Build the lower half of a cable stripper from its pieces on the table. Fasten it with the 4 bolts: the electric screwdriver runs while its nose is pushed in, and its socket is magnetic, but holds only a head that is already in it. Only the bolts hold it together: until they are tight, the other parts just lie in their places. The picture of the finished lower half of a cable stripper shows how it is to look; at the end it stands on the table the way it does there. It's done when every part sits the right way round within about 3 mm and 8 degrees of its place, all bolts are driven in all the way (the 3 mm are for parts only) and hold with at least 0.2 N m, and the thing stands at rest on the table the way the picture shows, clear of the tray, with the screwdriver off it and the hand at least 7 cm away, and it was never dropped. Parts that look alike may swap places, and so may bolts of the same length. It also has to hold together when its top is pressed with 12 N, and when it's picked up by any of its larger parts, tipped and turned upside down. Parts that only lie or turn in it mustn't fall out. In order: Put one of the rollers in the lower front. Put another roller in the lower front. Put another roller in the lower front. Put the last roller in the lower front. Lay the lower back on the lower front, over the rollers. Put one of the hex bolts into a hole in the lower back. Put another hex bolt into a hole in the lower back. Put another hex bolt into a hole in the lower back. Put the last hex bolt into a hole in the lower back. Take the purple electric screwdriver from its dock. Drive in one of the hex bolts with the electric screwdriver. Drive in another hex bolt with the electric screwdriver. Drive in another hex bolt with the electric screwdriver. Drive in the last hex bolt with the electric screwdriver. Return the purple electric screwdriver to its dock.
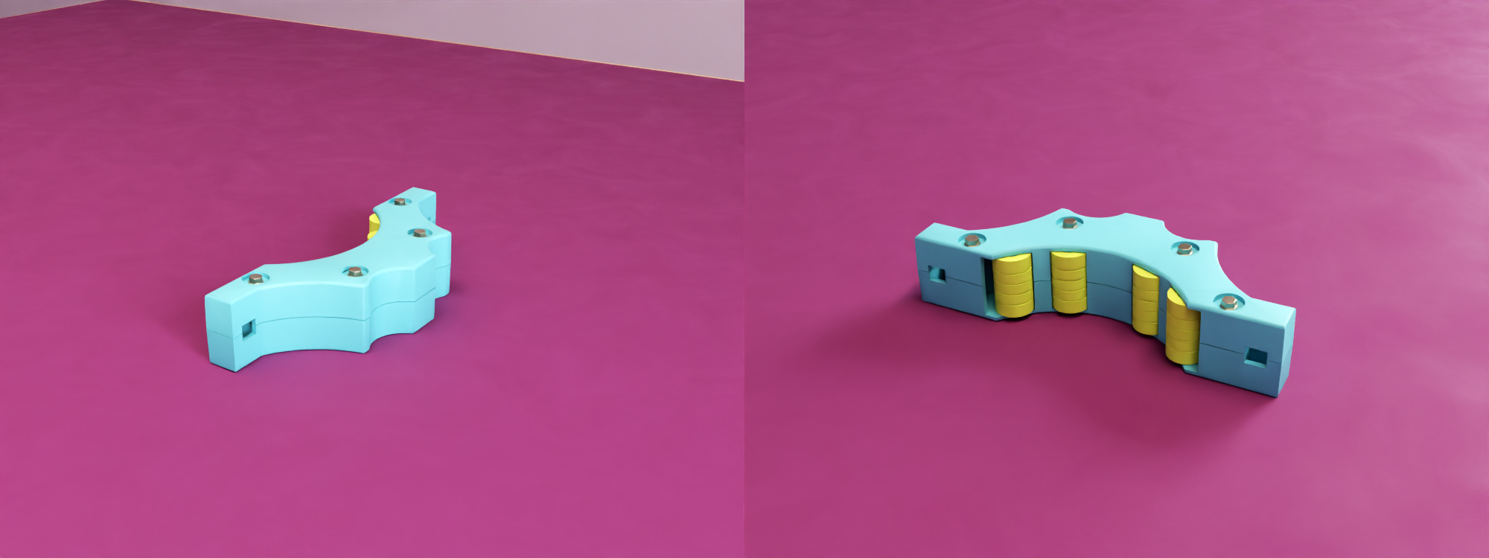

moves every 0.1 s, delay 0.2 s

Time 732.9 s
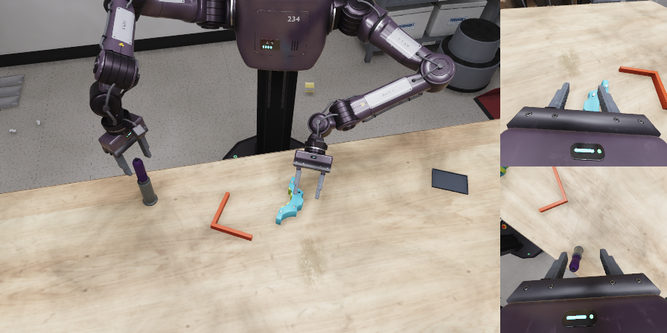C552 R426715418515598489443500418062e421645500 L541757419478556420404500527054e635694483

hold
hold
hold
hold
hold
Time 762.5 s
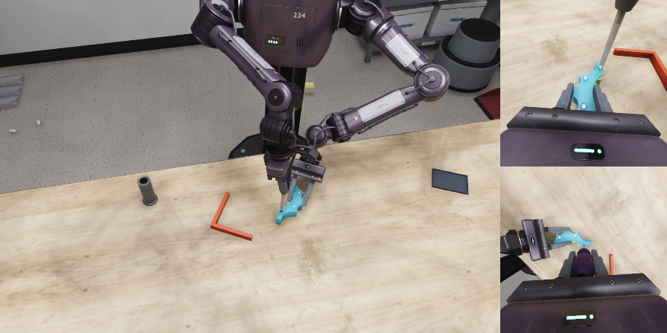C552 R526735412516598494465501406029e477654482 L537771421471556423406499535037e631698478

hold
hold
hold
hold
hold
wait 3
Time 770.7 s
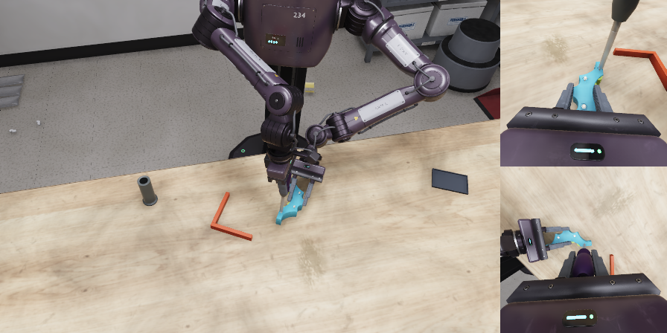C552 R526737412515599494465500406029e477655482 L537771421471556423406499535037e631698478

R499506501
R499506502
R499506502
hold
hold
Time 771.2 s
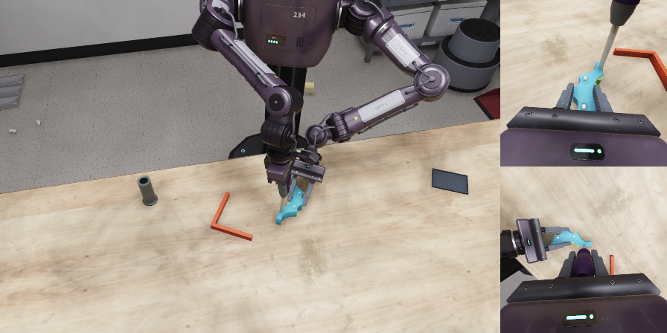C552 R526738412516599494465500406029e477656481 L537771421471556423406499535037e631698478

hold
hold
hold
hold
hold
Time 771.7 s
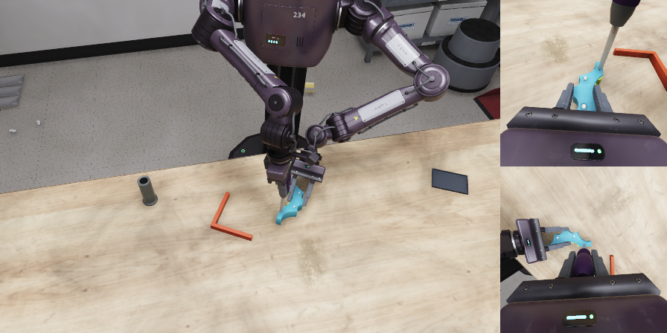C552 R526738412516599494465500406029e477656481 L537771421470556423406499535037e631698478

hold
hold
R499504502
R500505502
hold
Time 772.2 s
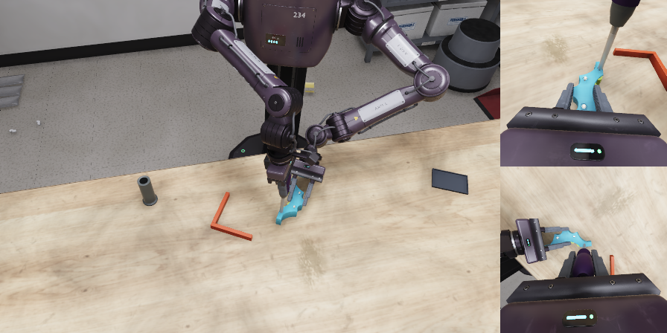C552 R526739412516599494465500406029e477656481 L537771421470556423406499535037e631698478

R499504502
R499503501
hold
R499504501
hold
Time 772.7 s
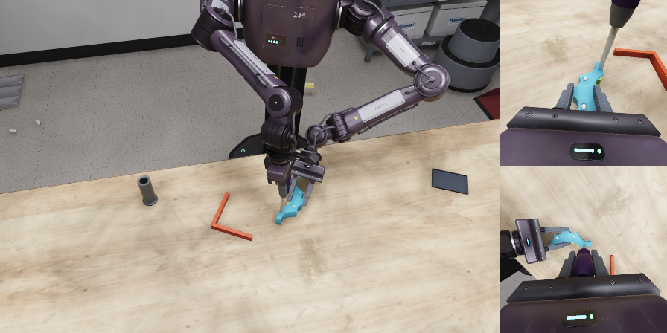C552 R526739412516599494465500406029e477656481 L537771421470556423406499535037e631698478

R499504501
R499505501
hold
hold
R499504502
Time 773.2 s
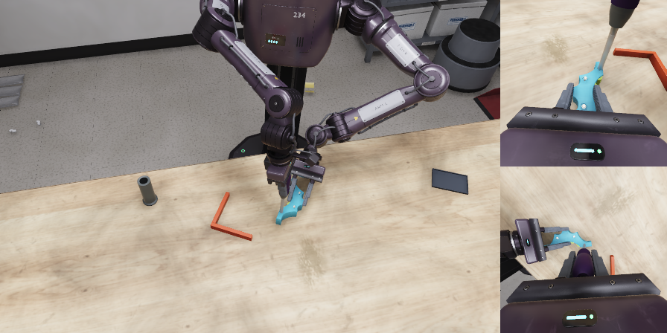C552 R526739412516599494465500406029e477657481 L537771421470556423406499535037e631698478

hold
hold
hold
hold
hold
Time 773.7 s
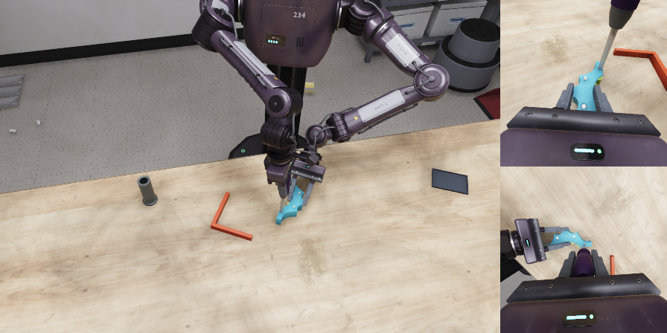C552 R526739412516599494465500406029e477657481 L537771421470556423406499535037e631698478

R499504502
hold
R499504502
hold
hold
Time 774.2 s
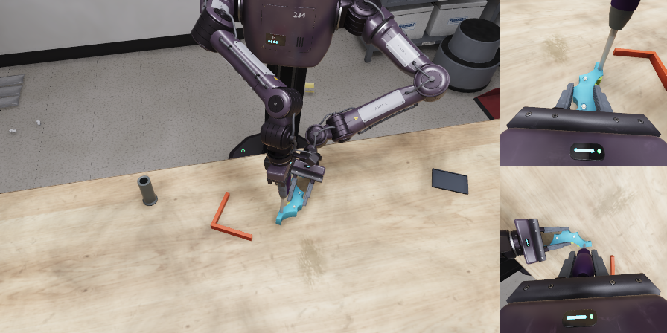C552 R526739412516599494465500406029e477657481 L537771421470556423406499535037e631698478

hold
R499504501
hold
R499505502
hold
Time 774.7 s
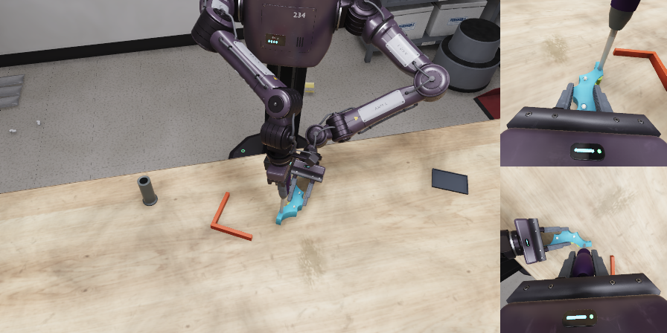C552 R526740412516599494465500406029e477657481 L537771421470556423406499535037e631698478

hold
hold
hold
hold
R499504501
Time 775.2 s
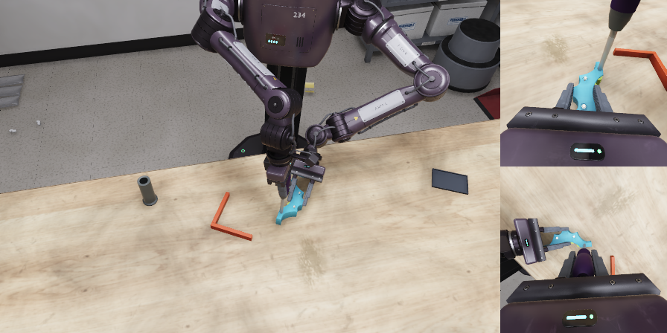C552 R526740412516599494465500406029e477657481 L537771421470556423406499535037e631698478

hold
hold
hold
hold
hold
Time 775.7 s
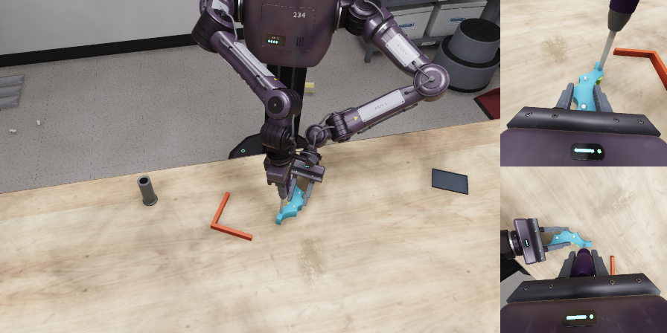C552 R526740412516599494465500406029e477657481 L537771421471556423406500535037e631698478

hold
hold
hold
hold
hold
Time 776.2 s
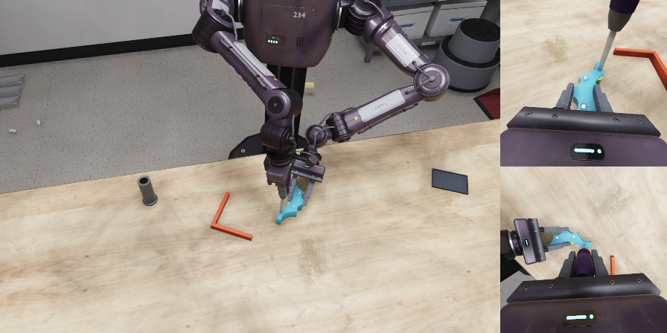C552 R526740412516599494465500406029e477657481 L537771421471556423406499535037e631698478

hold
R499502502
R499501502
R499499502
R499497502
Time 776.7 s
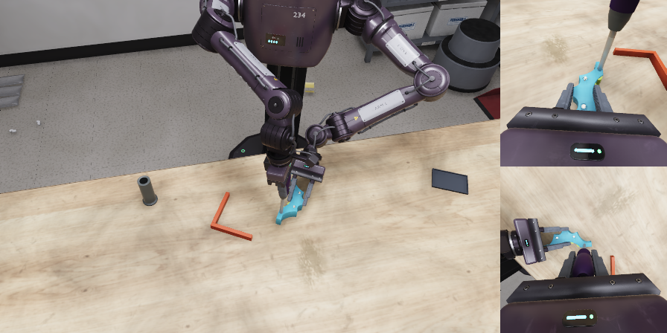C552 R526740412516599494465500406029e477657481 L537771421471556423406499535037e631698478

R500495502
R502491502
R506489504
R511491506
R514493508
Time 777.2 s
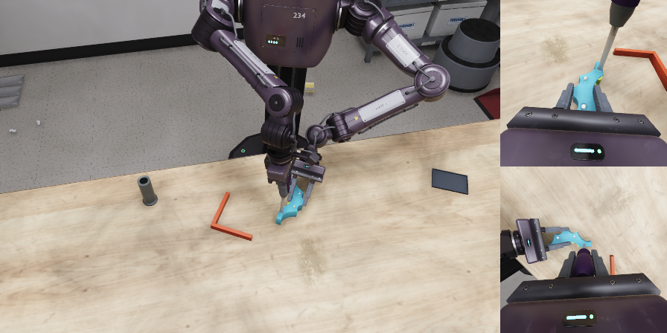C552 R527738412515599494465500406029e477656481 L537771421470556423406499535037e632698478

R516495509
R515498508
R511500505
R506501503
R502500502
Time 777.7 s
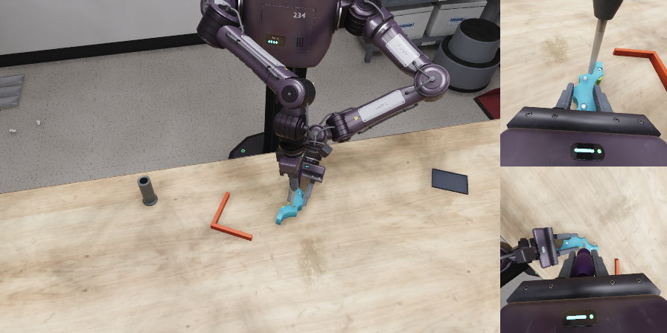C552 R535735416515599494465500406029e481654482 L537771421471556423406499535037e631698478

hold
hold
hold
hold
hold
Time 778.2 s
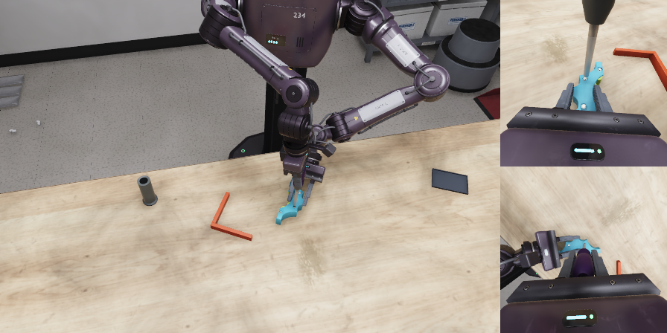C552 R536735417515599494465500406029e482655482 L537771421471556423406499535037e631698478

hold
hold
hold
hold
hold
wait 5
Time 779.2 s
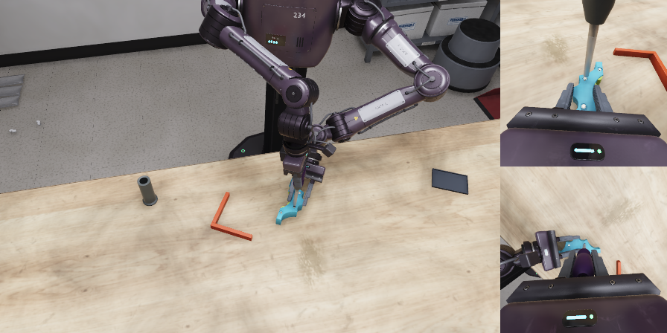C552 R536735417515599494465500406029e482655482 L537771421471556423406499535037e631698478

hold
hold
hold
hold
hold
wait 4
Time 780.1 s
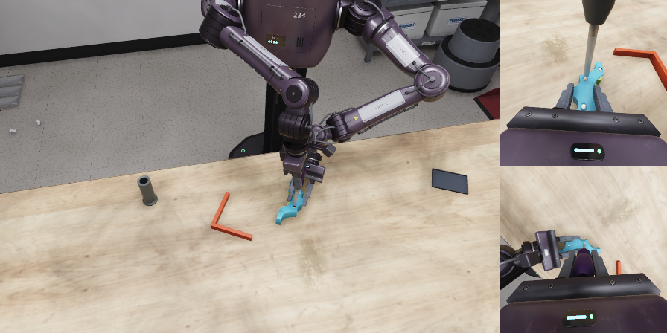C552 R536735417515599495465500406029e482655482 L537771421471556423406499535037e631698478

hold
hold
hold
hold
hold
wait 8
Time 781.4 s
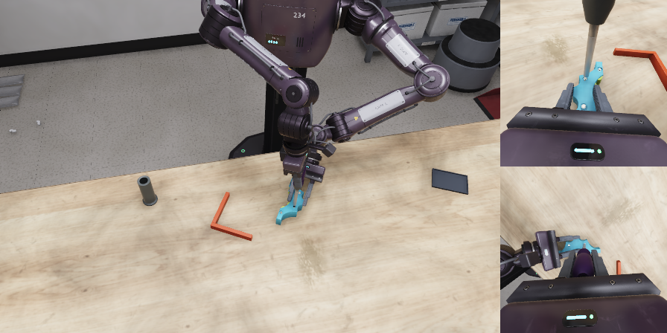C552 R536735417515599495465500406029e482655482 L537771421471556423406499535037e631698478

hold
hold
hold
hold
hold
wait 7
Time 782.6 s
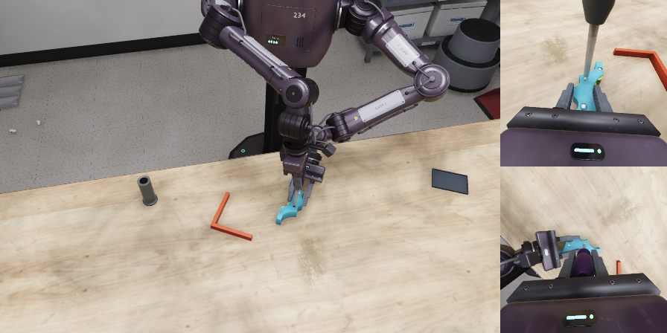C552 R536735417515599495465500406029e482655482 L537771421471556423406499535037e631698478

hold
hold
hold
hold
hold
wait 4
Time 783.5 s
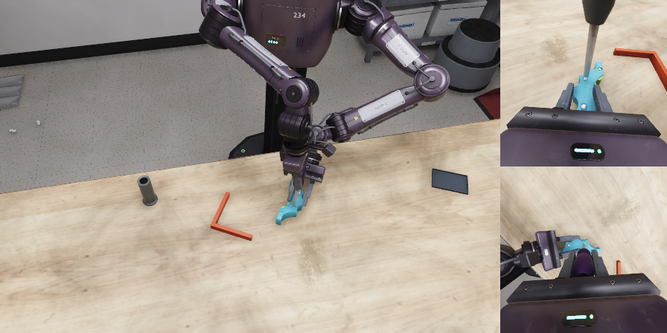C552 R536735417515599495465500406029e482655482 L537771421471556423406499535037e631698478

hold
hold
hold
hold
hold
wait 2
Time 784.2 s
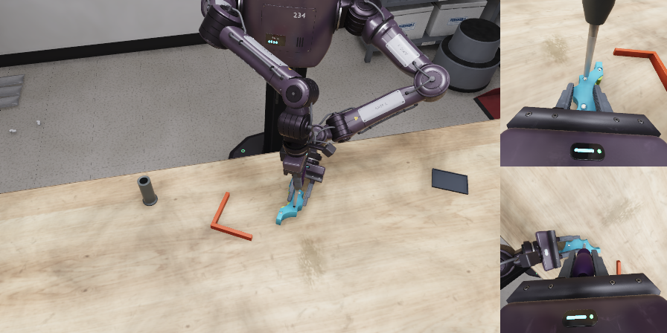C552 R536735417515599495465500406029e482655482 L537771421471556423406499535037e631698478

hold
hold
hold
hold
hold
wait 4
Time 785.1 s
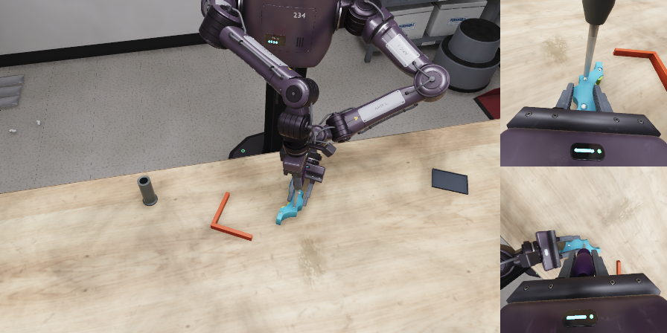C552 R536735417515599495465500406029e482655482 L537771421471556423406499535037e631698478

hold
R499501501
R499503501
R499503500
R499502500
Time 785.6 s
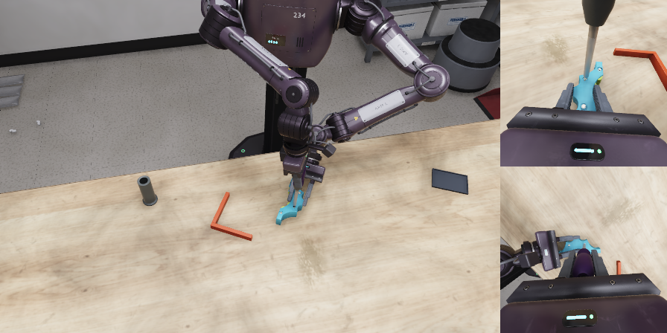C552 R536736417515599495465500406029e482655482 L537771421471556423406499535037e631698478

R499501501
R499502501
R499503501
R498503502
R499505502
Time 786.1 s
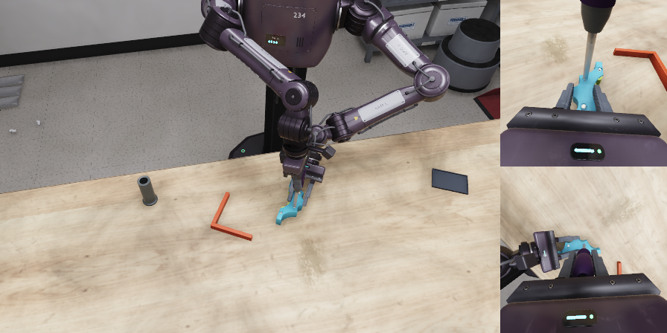C552 R536737416516599494465500406029e482656482 L537771421471556423406499535037e631698478

R499506501
R500506501
R499506501
hold
R499504501
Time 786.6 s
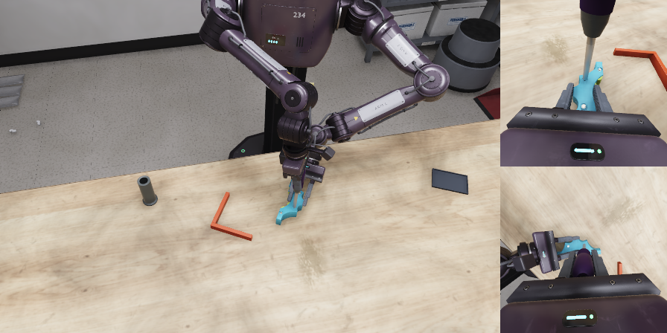C552 R536738416516599494465500406029e482657481 L537771421471556423406499535037e631698478

hold
R499504501
hold
hold
hold
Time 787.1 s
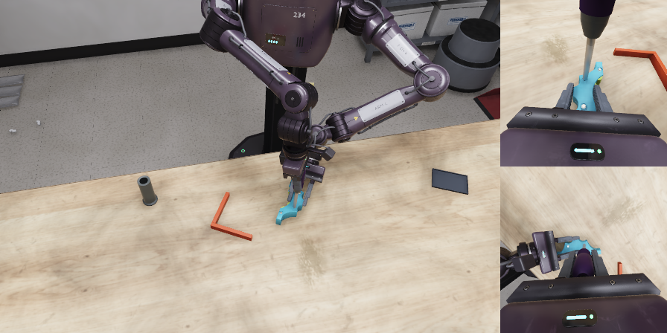C552 R536739416516599495465500406029e482657481 L537771421471556423406499535037e631698478

hold
hold
hold
hold
R499504501
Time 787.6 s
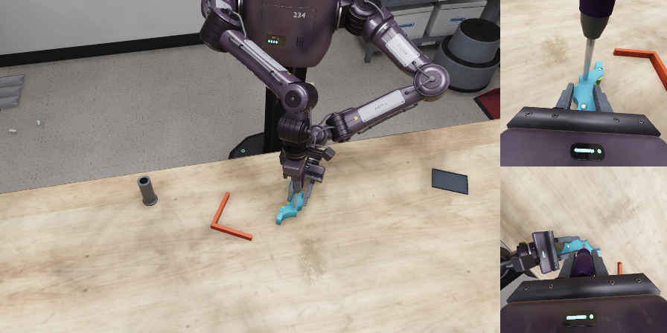C552 R536739416516599495465500406029e482657481 L537771421471556423406499535037e631698478

hold
hold
R498504502
R499504501
R499504501
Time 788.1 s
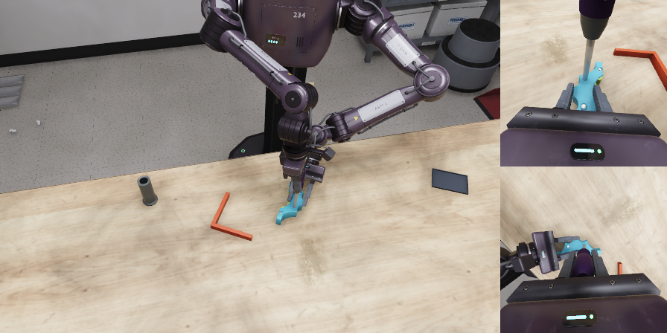C552 R536739416516599494465500406029e482657481 L537771421471556423406499535037e631698478

hold
R499504501
R499504501
hold
hold
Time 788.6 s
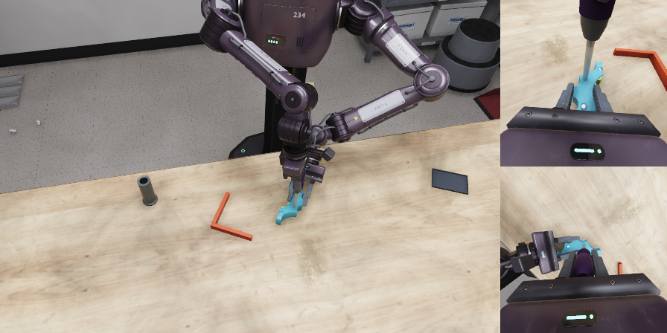C552 R536739416516599494465500406029e482657481 L537771421471556423406499535037e631698478

hold
hold
hold
R499504501
hold
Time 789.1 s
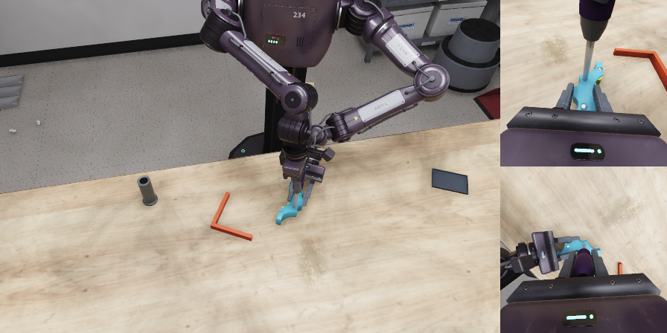C552 R536739416516599494465500406029e482657481 L537771421471556423406499535037e631698478

hold
R499504502
hold
hold
hold
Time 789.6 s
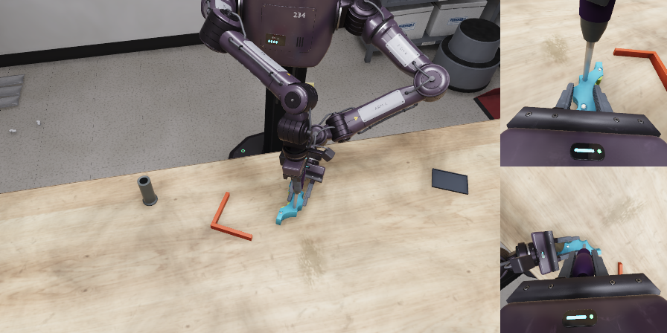C552 R536740416516599494465500406029e482657481 L537771421471556423406499535037e631698478

hold
hold
R500503501
R500503501
hold
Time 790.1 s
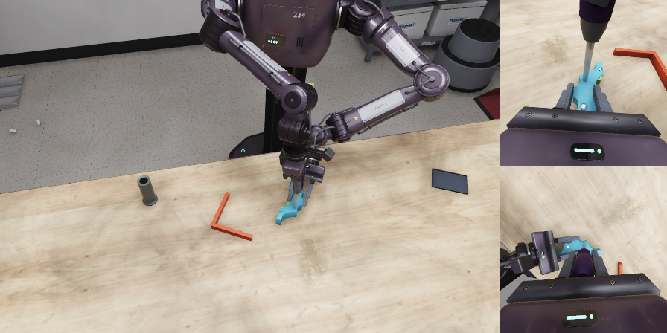C552 R536740416516599494465500406029e481657481 L537771421471556423406499535037e631698478

hold
hold
hold
hold
R500503501
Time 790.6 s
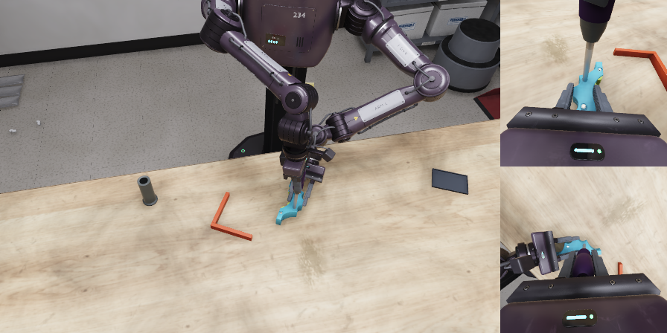C552 R536740416515599494465500406029e482657481 L537771421471556423406499535037e631698478

R500504501
R500504502
R499504502
hold
hold
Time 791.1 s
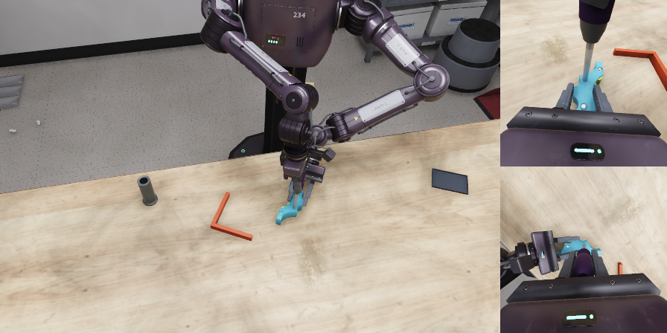C552 R537740416515599494466500406029e482658481 L537771421470556423406499535037e631698478

hold
hold
hold
hold
hold
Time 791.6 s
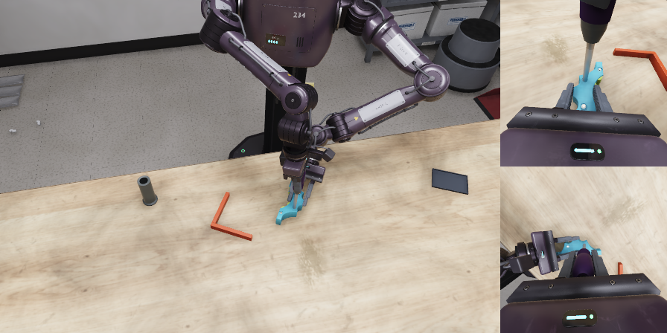C552 R536740416515599494465500406029e482658481 L537771421470556423406499535037e631698478

hold
R500503502
R499501502
R499500501
R499499501
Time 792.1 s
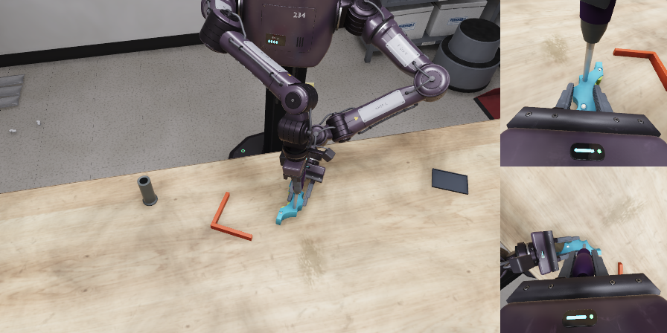C552 R537740416515599494465500406029e482657481 L537771421470556423406499535037e631698478

R499499501
R499497501
R499495501
R499491501
R500488501
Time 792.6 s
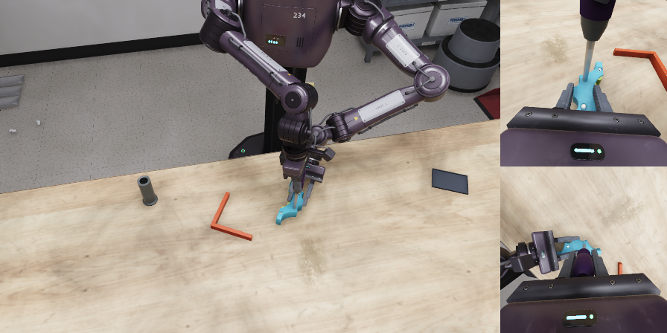C552 R536739416515599494465500406029e481657481 L537771421470556423406499535037e631698478

R500490502
R499492502
R498493501
hold
R499498501
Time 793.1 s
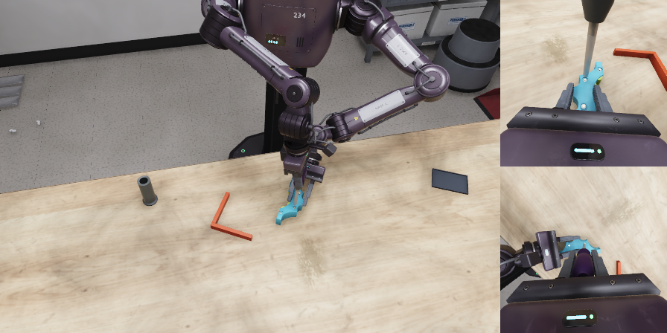C552 R537735417515599494465500406029e482655482 L537771421470556423406499535037e631698478

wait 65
L501504501501500499500
L501501501500500500514
L501500501500500500510
hold
hold
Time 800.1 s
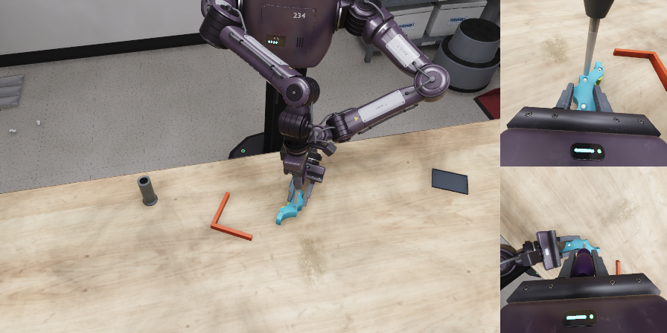C552 R536734416515599495465500406029e482655482 L537771421470556423406499535037e632698478

hold
hold
hold
hold
L499499501
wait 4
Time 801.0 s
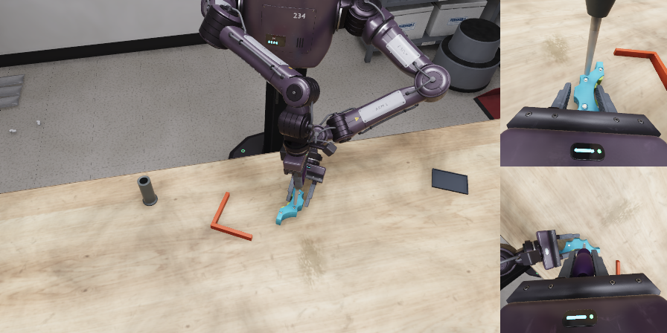C552 R537734416515599495465500406029e482654482 L537771421470556423406499535047e632698478

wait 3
L499496501
L499492502
L499489504
L499488508499500500487
L499488515
L499490522
L498494529
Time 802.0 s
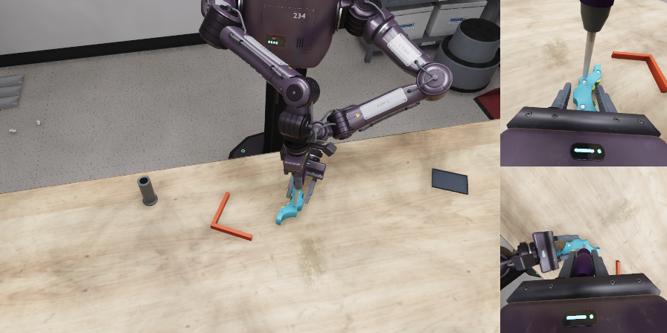C552 R537734416515599495465500406029e482654482 L537767422470556422406499535047e633697479

L497499533
L498502531500501500500e492496493
L499504527
L499506521e489503492
L499509515500500499491e490511496
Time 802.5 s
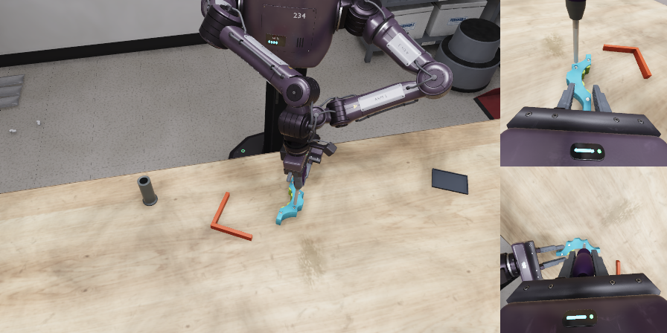C552 R537734416515599495465500406029e482654482 L536765437470556423407499536034e633695478

L499511509e493513499
R500498502 L499512505e494512499
R500499504 L499511502e497512501
R501498507 L499508502e500511503
R502498513e494496501 L499505502
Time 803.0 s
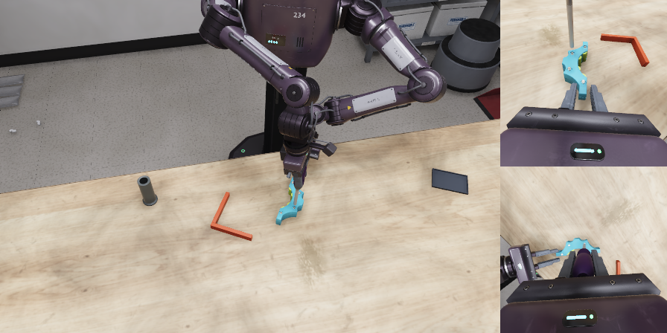C552 R537734416515599495465500406029e482654482 L536770443470556423407499536025e628699475

R504498518 L499503502499500500475e501508504
R506498521
R507500523 L500500502500500500500
R506499519500500499500
R504500514
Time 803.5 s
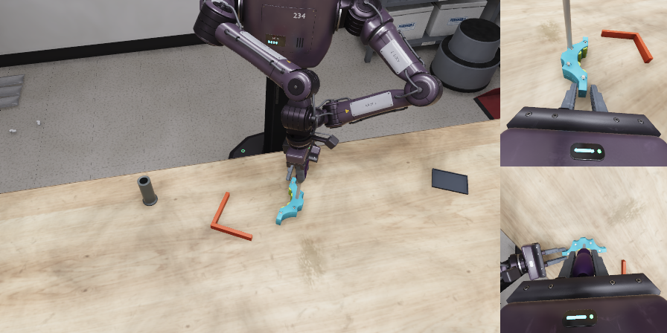C552 R539734423515599494465500406029e478652483 L536774444470556423407500536025e627703476

R502501509
R501501506
hold
L499500502
R499499502 L499501502
